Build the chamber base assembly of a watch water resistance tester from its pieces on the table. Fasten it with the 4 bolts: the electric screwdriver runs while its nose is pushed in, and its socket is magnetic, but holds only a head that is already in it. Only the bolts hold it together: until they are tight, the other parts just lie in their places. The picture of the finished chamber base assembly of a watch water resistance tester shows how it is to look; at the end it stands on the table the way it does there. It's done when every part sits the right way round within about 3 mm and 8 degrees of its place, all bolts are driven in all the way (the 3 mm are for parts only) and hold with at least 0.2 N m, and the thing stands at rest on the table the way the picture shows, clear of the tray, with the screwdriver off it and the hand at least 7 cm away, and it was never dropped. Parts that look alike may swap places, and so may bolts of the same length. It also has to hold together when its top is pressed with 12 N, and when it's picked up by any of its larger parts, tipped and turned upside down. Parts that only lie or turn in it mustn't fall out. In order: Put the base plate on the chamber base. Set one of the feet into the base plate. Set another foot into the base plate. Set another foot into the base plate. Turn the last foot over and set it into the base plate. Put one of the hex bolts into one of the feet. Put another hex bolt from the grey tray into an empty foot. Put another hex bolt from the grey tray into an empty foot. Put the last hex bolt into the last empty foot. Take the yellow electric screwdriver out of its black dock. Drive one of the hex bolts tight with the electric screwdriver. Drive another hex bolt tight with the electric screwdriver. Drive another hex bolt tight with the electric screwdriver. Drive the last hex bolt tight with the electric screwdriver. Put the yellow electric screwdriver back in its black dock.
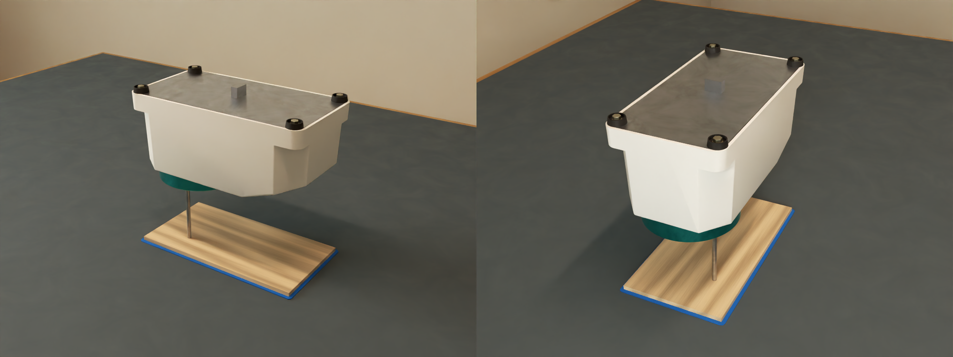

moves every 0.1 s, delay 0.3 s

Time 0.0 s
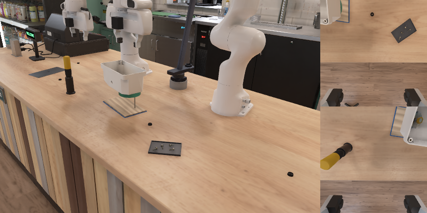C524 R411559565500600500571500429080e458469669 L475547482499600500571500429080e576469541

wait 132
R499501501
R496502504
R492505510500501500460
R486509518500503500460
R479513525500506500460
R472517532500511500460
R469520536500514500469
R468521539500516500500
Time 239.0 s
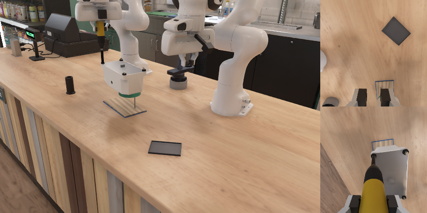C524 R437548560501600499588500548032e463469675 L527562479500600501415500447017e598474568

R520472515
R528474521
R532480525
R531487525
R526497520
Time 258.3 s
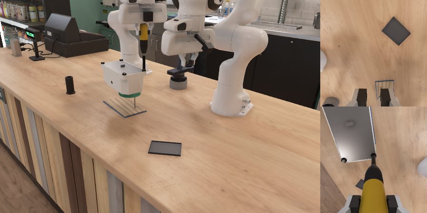C524 R486547535501600499588500548032e460471651 L527562479500600501415500447017e598474568

R500505501
hold
hold
R500505501
hold
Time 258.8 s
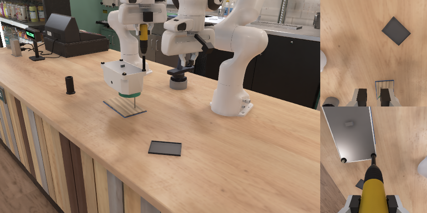C524 R486548535501600499588500548032e460471651 L527562479500600501415500447017e598474568

hold
hold
hold
hold
R499505501
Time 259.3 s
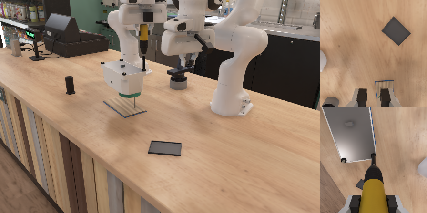C524 R486548535501600499588500548032e460471651 L527562479500600501415500447017e598474568

hold
R499506501
hold
hold
R500505501
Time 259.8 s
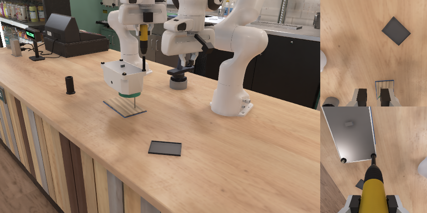C524 R486548535501600499588500548032e460471651 L527562479500600501415500447017e598474568

hold
R500506501
hold
hold
hold
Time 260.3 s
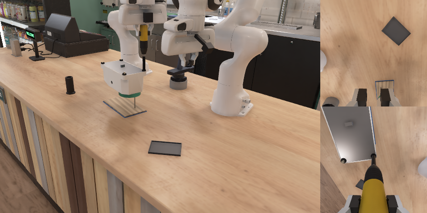C524 R486548535501600499588500548032e460471651 L527562479500600501415500447017e598474568

hold
R500506501
hold
hold
hold
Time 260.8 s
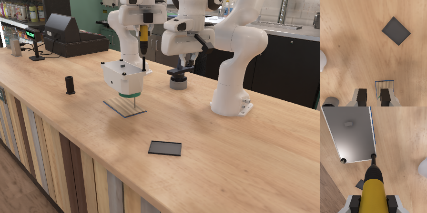C524 R486549535501600499588500548032e460471651 L527562479500600501415500447017e598474568

R499506501
hold
R500506501501501500500
hold
R500505501
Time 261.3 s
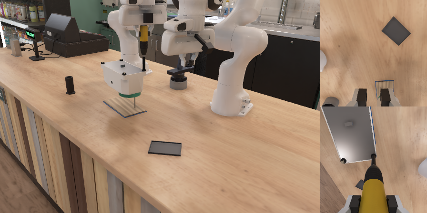C524 R486549535501600499587500549032e460471651 L527562479500600501415500447017e598474568

hold
hold
hold
hold
hold
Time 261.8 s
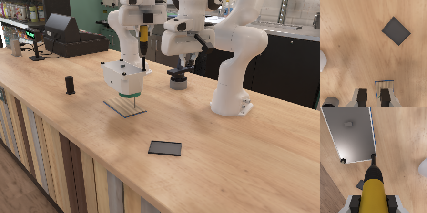C524 R486549535501600499588500547032e460471651 L527562479500600501415500447017e598474568

hold
hold
hold
hold
hold
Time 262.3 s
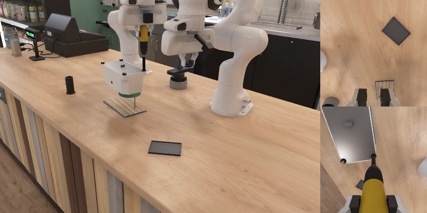C524 R486549535501600499588500547032e460471651 L527562479500600501415500447017e598474568

hold
hold
hold
hold
hold
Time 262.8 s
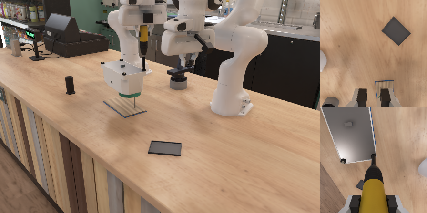C524 R486549535501600499588500547032e460471651 L527562479500600501415500447017e598474568

hold
hold
hold
hold
hold
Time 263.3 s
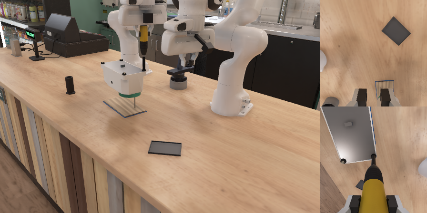C524 R486549535501600499588500547032e460471651 L527562479500600501415500447017e598474568

hold
hold
hold
hold
hold
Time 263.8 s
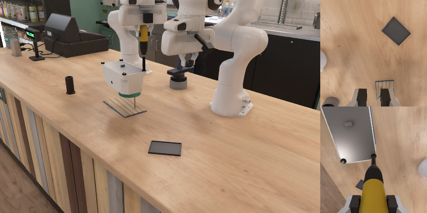C524 R486549535501600499588500547032e460471651 L527562479500600501415500447017e598474568

hold
hold
hold
hold
hold
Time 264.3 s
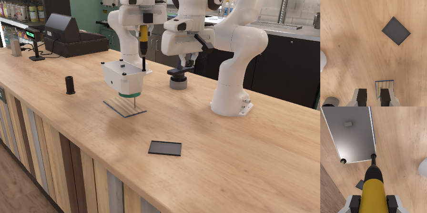C524 R486549535501600499588500547032e460471651 L527562479500600501415500447017e598474568

hold
hold
hold
hold
hold
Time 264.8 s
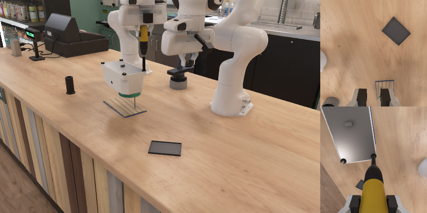C524 R486549535501600499588500547032e460471651 L527562479500600501415500447017e598474568

hold
hold
hold
hold
hold
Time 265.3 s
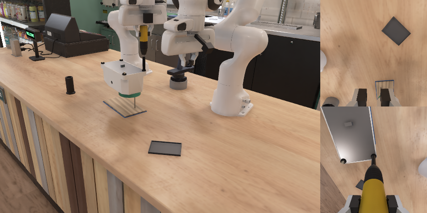C524 R486549535501600499588500547032e460471651 L527562479500600501415500447017e598474568

R500503501
R500498501
R498490499
R494481496
R485473488
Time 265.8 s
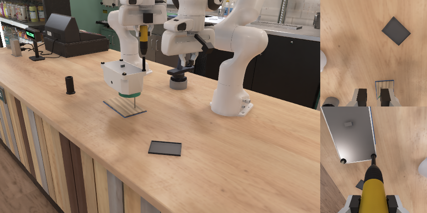C524 R486548535501600499588500547032e460471651 L527562479500600501415500447017e598474568

R475474479
R468481474
R468487473
R474495477
R480503482500501501500
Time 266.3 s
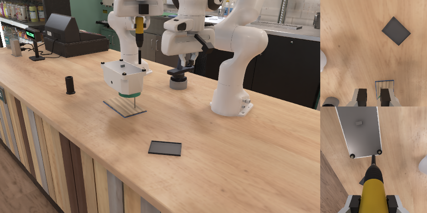C524 R476537528501600500588499547032e458473646 L527562479500600501415500447017e598474568

R488508488
R494509495
R498506499
hold
hold
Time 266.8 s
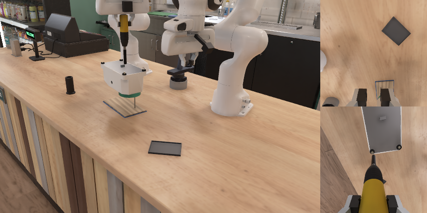C524 R467539519501600500588499547032e454475639 L527562479500600501415500447017e598474568

hold
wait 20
R501501498
R503504496
R504507495
R504508495
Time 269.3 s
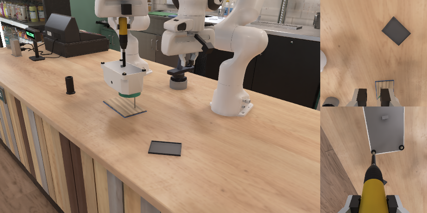C524 R467540519500600500588500547032e454475639 L527562479500600501415500447017e598474568

R502509496
R501510498
R500508500
R500505500
R499502500
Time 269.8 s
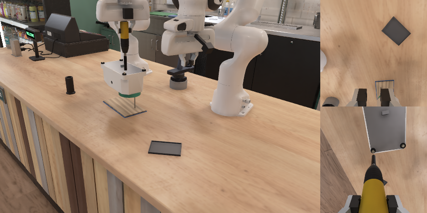C524 R469545517500600500588500547032e454477636 L527562479500600501415500447017e598474568

R500501500
hold
R499499501
R498499502
R498499502
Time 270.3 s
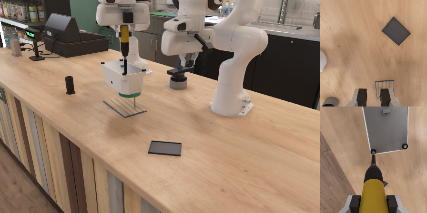C524 R469547517500600500588500547032e454477636 L527562479500600501415500447017e598474568

R499499502
R499499502
R499498502
R499497500
R500495499
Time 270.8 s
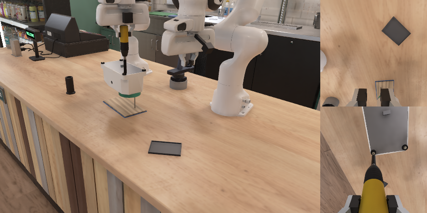C524 R468547518500600500588500547032e454476637 L527562479500600501415500447017e598474568

R500492500
R500488502
R498486504
R497488505
R497490504
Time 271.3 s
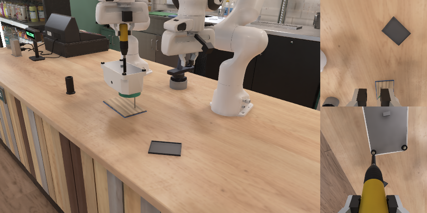C524 R468544518500600500588500547032e454476638 L527562479500600501415500447017e598474568

R498493503
R499497501
hold
hold
hold
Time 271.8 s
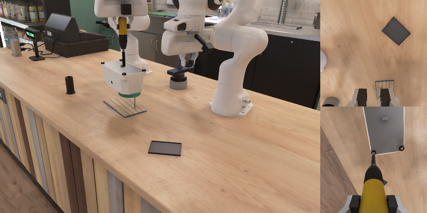C524 R466539520500600500588500547032e455475640 L527562479500600501415500447017e598474568

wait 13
R500503500
R500508500
R500512500
R500512500
R500509500
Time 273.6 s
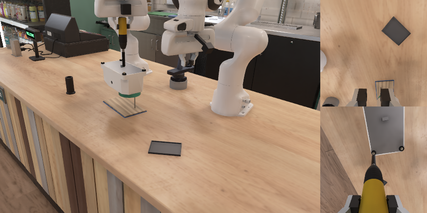C524 R466541520500600500588500547032e454475640 L527562479500600501415500447017e598474568

R500505500
R500503500
hold
hold
hold
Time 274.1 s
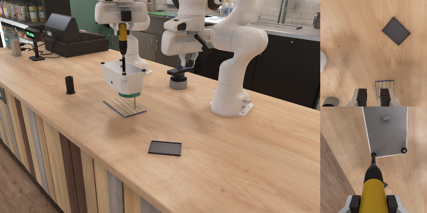C524 R466546520500600500588500547032e454475639 L527562479500600501415500447017e598474568

hold
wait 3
R500500500
R501502500
R501504500
R500505500
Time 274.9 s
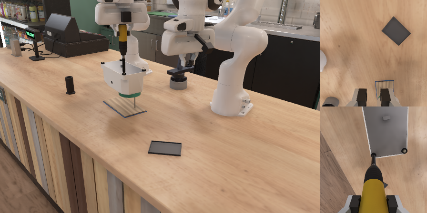C524 R466546520500600500588500547032e454475639 L527562479500600501415500447017e598474568

R500506501
R500505501
hold
R500505501
hold
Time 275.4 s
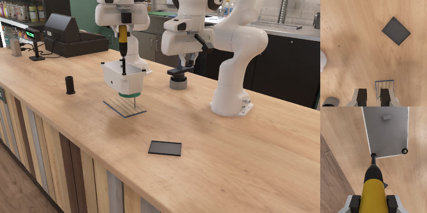C524 R467547520500600500588500547032e454475639 L527562479500600501415500447017e598474568

hold
R500505500
hold
hold
R500505501
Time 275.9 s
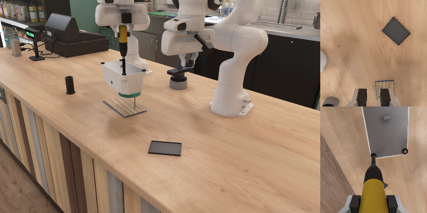C524 R467547520500600499588500547032e454475639 L527562479500600501415500447017e598474568

hold
hold
hold
hold
hold
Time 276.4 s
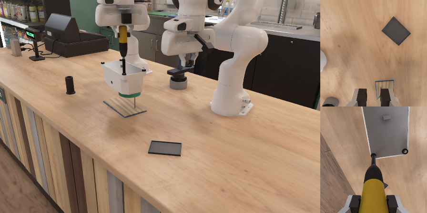C524 R467548520500600499588500547032e454475639 L527562479500600501415500447017e598474568

hold
hold
hold
R500505500
hold
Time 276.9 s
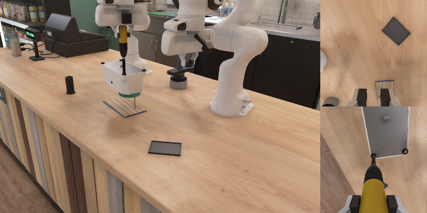C524 R467548520500600499588500547032e454475639 L527562479500600501415500447017e598474568

hold
R500505501
hold
hold
hold
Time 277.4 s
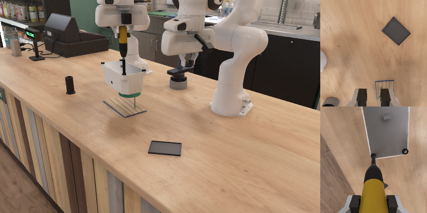C524 R467548520500600499588500547032e454475639 L527562479500600501415500447017e598474568

hold
hold
hold
R500505500
hold
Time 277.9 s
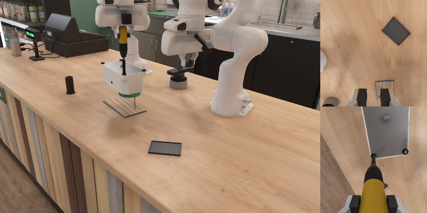C524 R467548520500600499588500547032e454475639 L527562479500600501415500447017e598474568

R500505501
R500505501
hold
hold
hold
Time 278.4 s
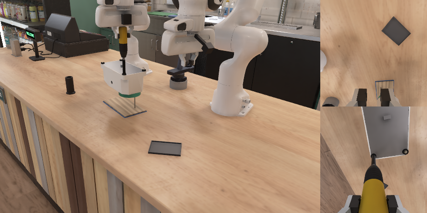C524 R467548520500600499588500547032e454475639 L527562479500600501415500447017e598474568

hold
hold
R500505500
hold
hold
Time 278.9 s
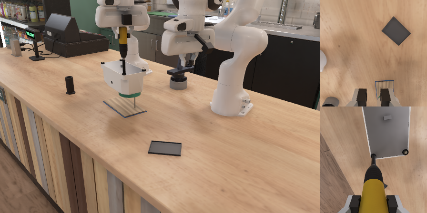C524 R467549520500600499588500547032e454475639 L527562479500600501415500447017e598474568

hold
hold
hold
hold
hold
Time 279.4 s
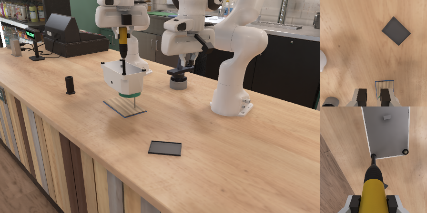C524 R467549520500600500588500547032e454475639 L527562479500600501415500447017e598474568

hold
hold
hold
hold
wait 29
R500501501
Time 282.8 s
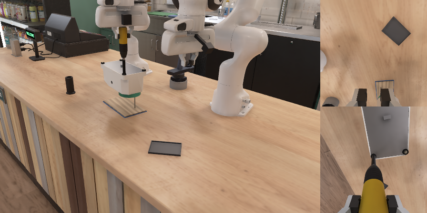C524 R467549520500600500588500547032e454475639 L527562479500600501415500447017e598474568

R500496500
R498486502
R494473505
R485465513
R475474520
R466488528
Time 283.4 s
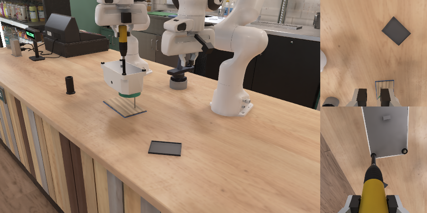C524 R466543521501600499588500547032e455475641 L527562479500600501415500447017e598474568

R461499533
R458506535
R457511534
R457513534
R457515533
